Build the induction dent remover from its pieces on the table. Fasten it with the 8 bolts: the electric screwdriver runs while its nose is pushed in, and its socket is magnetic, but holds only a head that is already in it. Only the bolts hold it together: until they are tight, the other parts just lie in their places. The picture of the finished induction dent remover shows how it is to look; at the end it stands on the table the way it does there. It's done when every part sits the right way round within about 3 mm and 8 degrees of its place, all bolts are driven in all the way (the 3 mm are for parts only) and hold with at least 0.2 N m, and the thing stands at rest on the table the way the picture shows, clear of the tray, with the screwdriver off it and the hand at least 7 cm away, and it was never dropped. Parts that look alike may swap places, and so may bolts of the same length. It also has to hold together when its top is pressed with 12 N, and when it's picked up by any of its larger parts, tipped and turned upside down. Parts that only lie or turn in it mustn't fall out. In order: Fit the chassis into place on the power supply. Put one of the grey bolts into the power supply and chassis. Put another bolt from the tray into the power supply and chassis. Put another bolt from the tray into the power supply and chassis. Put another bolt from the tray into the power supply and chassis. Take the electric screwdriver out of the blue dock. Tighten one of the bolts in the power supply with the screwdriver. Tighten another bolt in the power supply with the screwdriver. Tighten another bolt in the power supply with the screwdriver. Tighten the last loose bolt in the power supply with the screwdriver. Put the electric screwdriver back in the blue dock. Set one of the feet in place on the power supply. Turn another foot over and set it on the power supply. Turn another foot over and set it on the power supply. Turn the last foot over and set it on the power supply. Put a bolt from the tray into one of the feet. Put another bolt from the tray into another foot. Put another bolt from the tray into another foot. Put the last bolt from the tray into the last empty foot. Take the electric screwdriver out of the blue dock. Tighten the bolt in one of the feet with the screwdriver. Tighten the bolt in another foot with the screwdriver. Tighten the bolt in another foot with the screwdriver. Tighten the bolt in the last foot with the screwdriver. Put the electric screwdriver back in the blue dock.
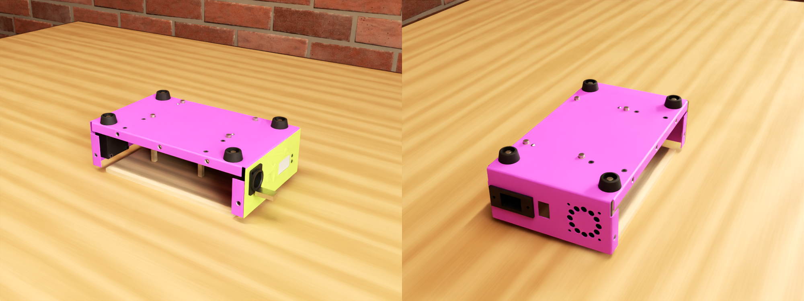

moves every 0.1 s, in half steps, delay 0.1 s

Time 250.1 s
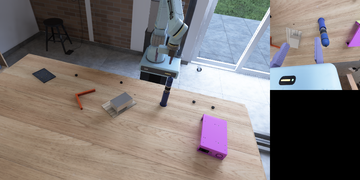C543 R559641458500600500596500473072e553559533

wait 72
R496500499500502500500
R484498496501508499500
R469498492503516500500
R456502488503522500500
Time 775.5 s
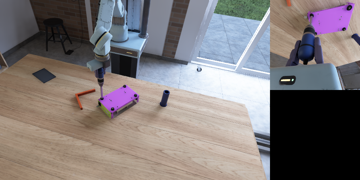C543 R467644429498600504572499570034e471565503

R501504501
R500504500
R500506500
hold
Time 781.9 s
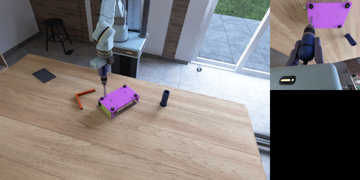C543 R474637423499600501553500585034e473568501

R533496463499470499500
R529500467499474499500
R525502474500480500500
R519504480500484500500
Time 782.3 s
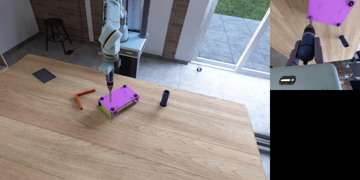C543 R480636415499600500535500594034e476575496

R511506486500490500500
R506504491
R503500497499498501500
hold
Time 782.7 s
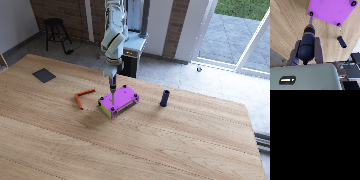C543 R483638412499600500527500596034e478581493

hold
hold
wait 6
R499502501
R496504501
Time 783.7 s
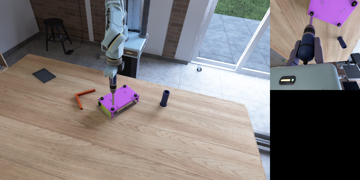C543 R483638412499600500527500596034e478581493

R497506500
R497506500
R499508501
R499508501
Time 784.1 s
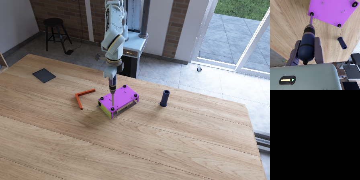C543 R483640412499600500527500596034e477581493

R500508500
R500508500
R499508501
R499508501
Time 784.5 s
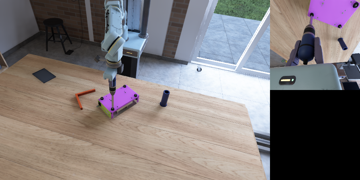C543 R483642412499600500527500596034e477581493

R500508500
R500508500
R500508500
R500506500
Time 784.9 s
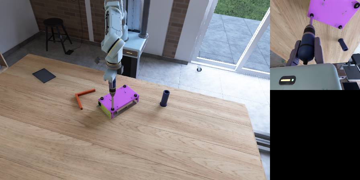C543 R483644412499600500527501596034e477581493

R500504500
R500504500
R500504500
R500504500
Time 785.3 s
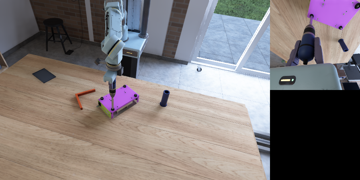C543 R483645412499600500527501596034e477582493

R500506500
R500508500
R500508500
R500508500
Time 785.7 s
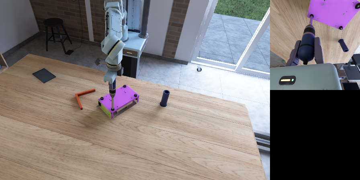C543 R483646412499600500527501596034e477582493

R500510500
hold
R500508500501500499500
hold
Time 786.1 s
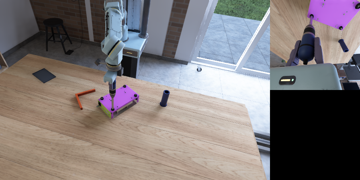C543 R483646412499600499527501596034e477582493

hold
hold
R500508500
hold
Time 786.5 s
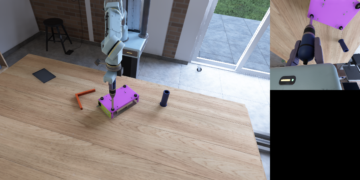C543 R483646412499600500527501596034e476582493

R500510500
hold
hold
hold
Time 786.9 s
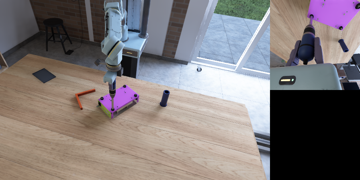C543 R482646412499600500527501596034e476582493

hold
hold
R501510501
hold
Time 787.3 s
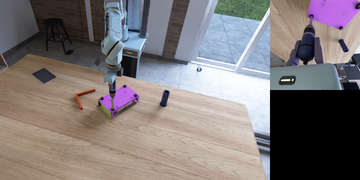C543 R483647412499600500527501596034e476582493

hold
hold
hold
hold
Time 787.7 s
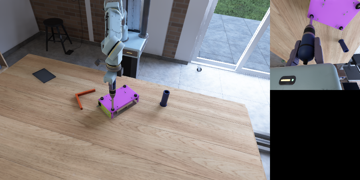C543 R483647412499600499527501596034e476582493

hold
R500510500
hold
hold
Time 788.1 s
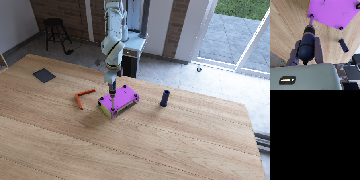C543 R483647412499600500527501596034e476582493

hold
hold
hold
hold
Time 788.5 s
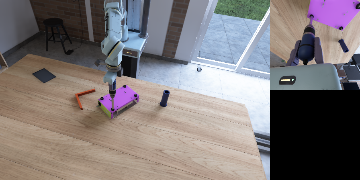C543 R483647412499600500527501596034e476582493

R501510501
hold
hold
hold
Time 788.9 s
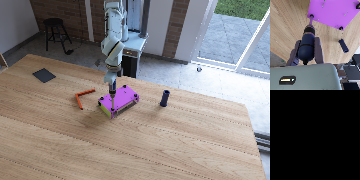C543 R483647412499600499527501596034e476582493

hold
hold
hold
hold
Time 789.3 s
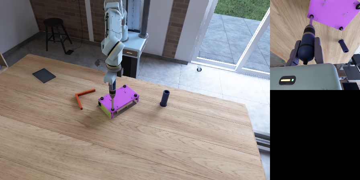C543 R483647412499600499527501596034e476582493

hold
R500506500
R500500500
R500492500
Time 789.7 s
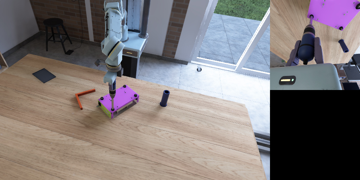C543 R483647412499600500527501596034e476582493

R501480501
R504468504500502500500
R512462511500508500500
R520470517500514500500
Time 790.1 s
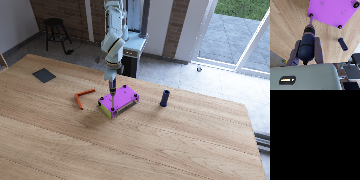C543 R483642413499600500528500596034e477581493

R532476525500520500500
R543480533500526500500
R550484537500532500500
R556486540500534500500
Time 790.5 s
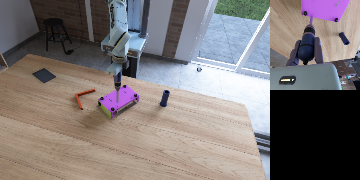C543 R491638419499600500544500590034e480573497

R559488546499538501500
R563490547500540500500
R562494546500538500500
R556496543500536500500
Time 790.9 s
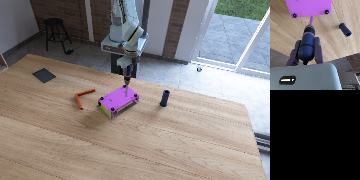C543 R506636430500600500571500571034e489562506

R547498537500530500500
R543498533500526500500
R536502526500522500500
R530502521500518500500
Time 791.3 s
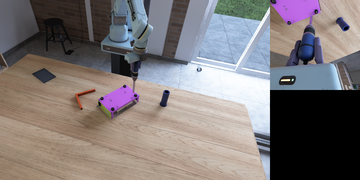C543 R514636436500600500582500557034e494558510

R519506515500512500500
R513504510500508500500
hold
hold
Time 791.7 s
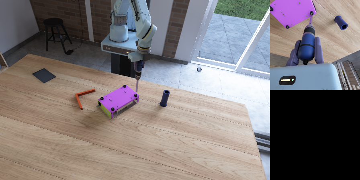C543 R518637439500600500587500549034e496557512

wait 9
R499502501
R497504503
R499506504
R499506504
